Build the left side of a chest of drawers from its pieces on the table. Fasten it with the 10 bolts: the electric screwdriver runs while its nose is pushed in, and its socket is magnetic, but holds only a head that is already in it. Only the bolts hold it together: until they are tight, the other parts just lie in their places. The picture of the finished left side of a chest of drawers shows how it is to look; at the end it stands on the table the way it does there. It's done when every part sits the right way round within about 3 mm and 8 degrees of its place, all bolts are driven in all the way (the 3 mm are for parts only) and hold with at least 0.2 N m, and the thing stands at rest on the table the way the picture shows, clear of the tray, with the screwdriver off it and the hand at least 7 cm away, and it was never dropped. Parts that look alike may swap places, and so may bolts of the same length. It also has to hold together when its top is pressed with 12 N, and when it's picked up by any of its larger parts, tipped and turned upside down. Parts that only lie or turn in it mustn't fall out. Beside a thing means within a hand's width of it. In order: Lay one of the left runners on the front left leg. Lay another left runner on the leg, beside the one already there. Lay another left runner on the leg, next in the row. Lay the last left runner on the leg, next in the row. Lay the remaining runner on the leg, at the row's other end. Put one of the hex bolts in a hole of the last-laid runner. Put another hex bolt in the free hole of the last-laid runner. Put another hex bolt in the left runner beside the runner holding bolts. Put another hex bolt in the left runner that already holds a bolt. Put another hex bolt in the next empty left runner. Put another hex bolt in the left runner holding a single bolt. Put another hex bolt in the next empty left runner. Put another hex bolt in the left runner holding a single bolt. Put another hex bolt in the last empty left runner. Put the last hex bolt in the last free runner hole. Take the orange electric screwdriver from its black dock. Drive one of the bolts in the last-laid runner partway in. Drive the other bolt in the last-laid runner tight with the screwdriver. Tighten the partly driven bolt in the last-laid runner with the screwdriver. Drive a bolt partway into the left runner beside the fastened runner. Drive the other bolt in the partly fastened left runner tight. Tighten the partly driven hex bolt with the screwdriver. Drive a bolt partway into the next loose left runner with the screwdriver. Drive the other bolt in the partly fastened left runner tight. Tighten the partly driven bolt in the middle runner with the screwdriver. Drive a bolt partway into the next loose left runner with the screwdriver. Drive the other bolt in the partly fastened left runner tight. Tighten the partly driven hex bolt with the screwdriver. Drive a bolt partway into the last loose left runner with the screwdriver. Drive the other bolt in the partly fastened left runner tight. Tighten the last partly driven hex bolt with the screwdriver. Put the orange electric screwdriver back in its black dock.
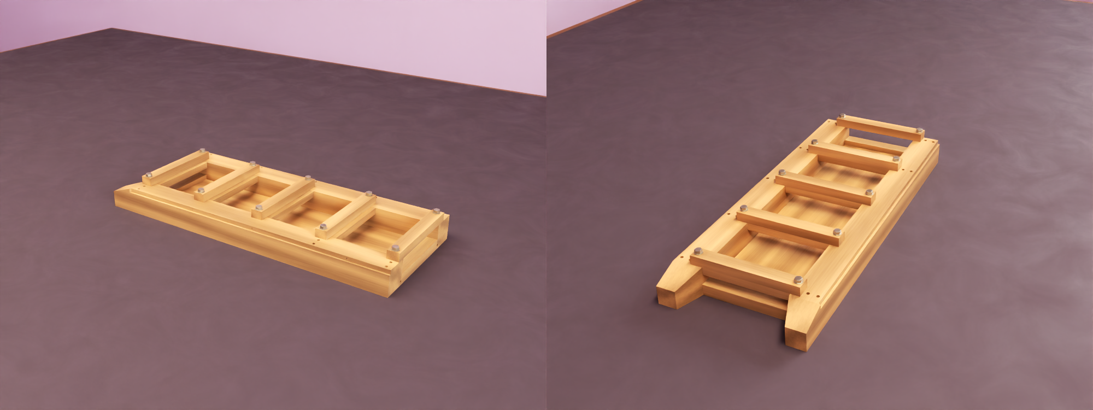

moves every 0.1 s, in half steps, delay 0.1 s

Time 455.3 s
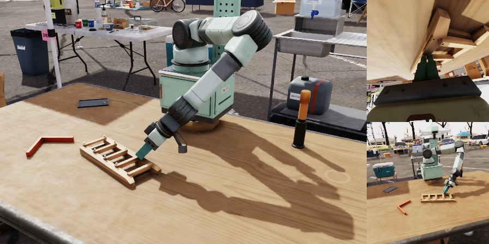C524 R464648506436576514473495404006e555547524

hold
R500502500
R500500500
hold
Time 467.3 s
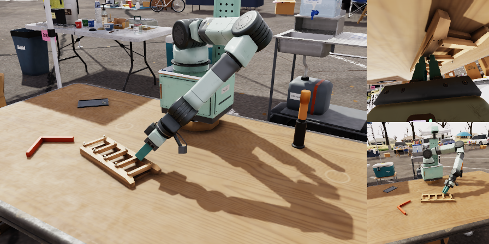C524 R464648506436576514473495404013e555548524

hold
R500486500
R498468502502500500500
R486460516504500494500
R468460536506500486500
R447468555502500480500
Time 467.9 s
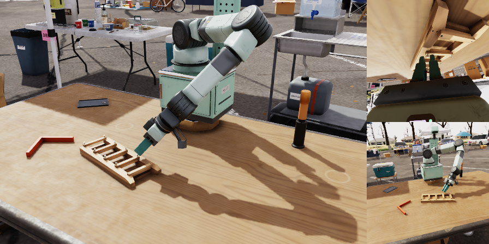C524 R463643508438577515473497404013e553542525

R435482567496500476500
R429490573494500474500
R429492575492500474500
R431492575492500474500
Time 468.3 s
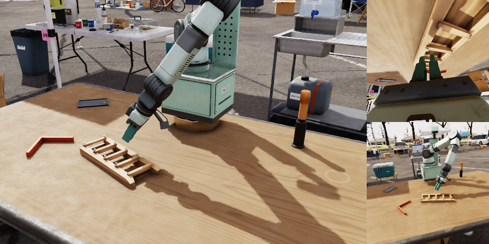C524 R450638521452586514473500404013e524520522

R435490575492500474500
R439492577494502476500
R437492583494502476500
R443494583492500474500
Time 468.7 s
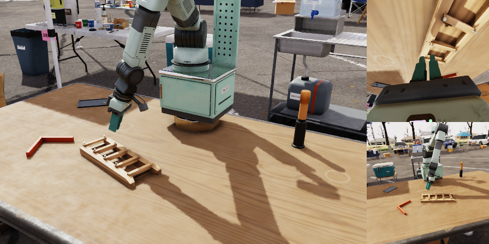C524 R436636538469595509473500404013e485505534

R447492583492500472503
R451496587492502472500
R451500595492502474497
R453502597492502474500
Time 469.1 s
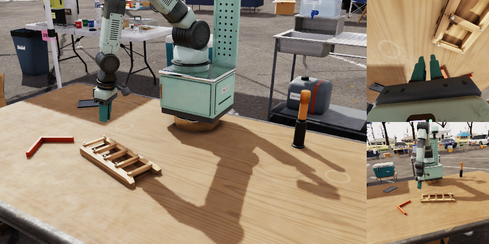C524 R424635556489599504473500404016e456499560

R457502599492502474500
R465500596492502474500
R469498596492500474500
R471496596492500474500
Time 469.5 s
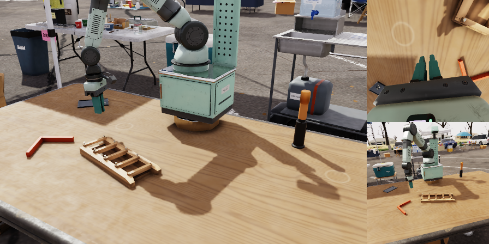C524 R415635576508600498473500404012e441501587

R473498598492502474500
R473498598494500474500
R473498600494500476500e475542576
R473502604494500476500
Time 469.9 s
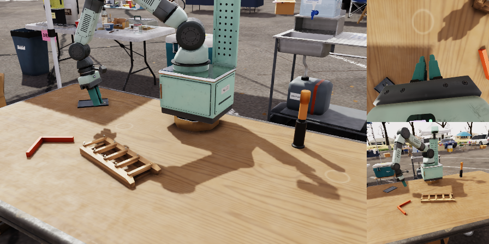C524 R409634597527596492473500404012e434508606

R477508602494500478500
R477514598494500478500
R473514600494500480500
R469514600494500480500
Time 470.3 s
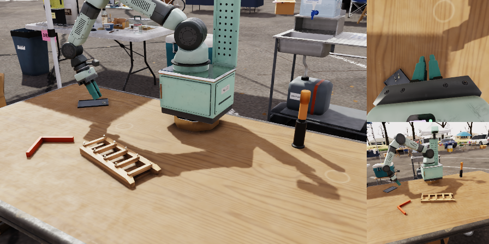C524 R404636619543589487473500404012e429520621

R469514600496500482500
R471520594496500482500
R471524592496500482500
R477530580496500484500
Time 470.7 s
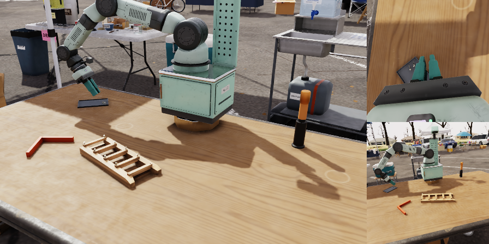C524 R397639641556582484473500404012e424539632

R483534562496500488500
R489536540
R496532516500500498500
R498520504
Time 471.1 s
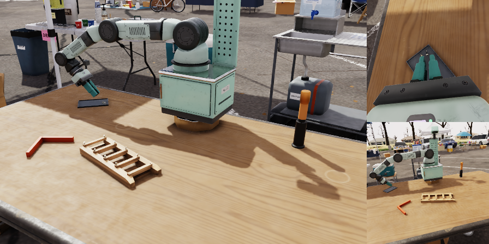C524 R393645654563575481472499404012e424565638

hold
R498502500
hold
hold
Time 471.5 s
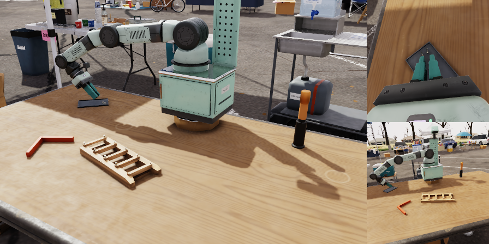C524 R393648655563575482472500404012e424569638

hold
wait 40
R502500500
R510502496
R520504494
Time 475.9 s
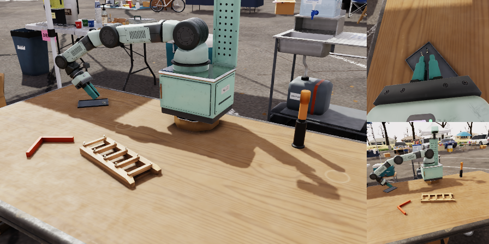C524 R393648655563575482472500404012e424569638

R528504492500498500500
R534504492
R532508490500498500500
R526512492500498500500
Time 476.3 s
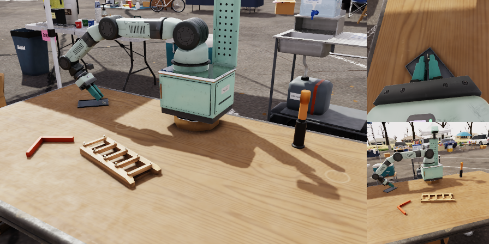C524 R399649653563575482473500404012e424559638

R516514494
R506514498
R502510500
hold
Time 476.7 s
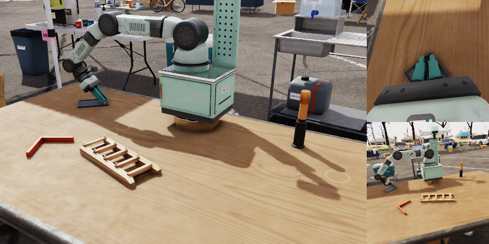C524 R403652652564575483474500403012e424557638

hold
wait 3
R500502500
R500506500
R500510500
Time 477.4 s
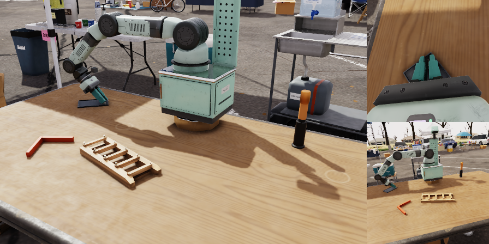C524 R403653652563575483474500403012e424557638

R500510500
R500506500
R500500500
hold
